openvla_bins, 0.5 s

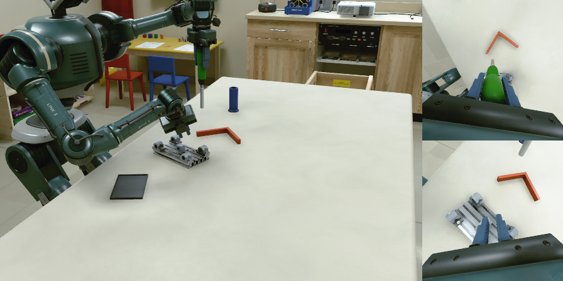R -93 -27 1565, 15 45 88, 93 -36 3, 17. L -33 -275 1622, 0 92 39, 62 31 -72, 36. Base. Camera 682, -1 -92 -39

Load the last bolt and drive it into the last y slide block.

133 128 127 87 78 92 39 128 128 128 128 128 128 61 128 128 128
